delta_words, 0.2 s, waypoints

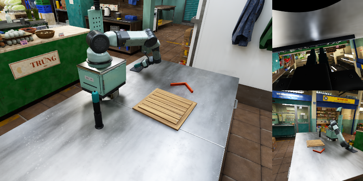R 13 619 1432, -83 47 30, -34 -1 -94, 12. Camera 649, 1 53 85, 100 -2 0

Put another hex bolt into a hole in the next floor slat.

R down 9 tipaway 0
